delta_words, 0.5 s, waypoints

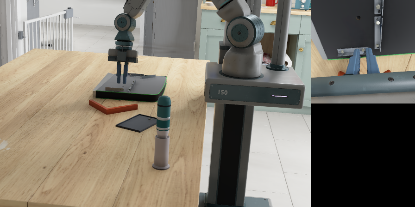R -110 513 1964, -3 98 -20, 99 0 -11, 12. Base. Camera 581, 1 29 96, 100 -4 0

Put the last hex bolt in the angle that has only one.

R right 12 up 29 near 34 tipaway 8 cw 10 tipright 8 open 2 B500500500
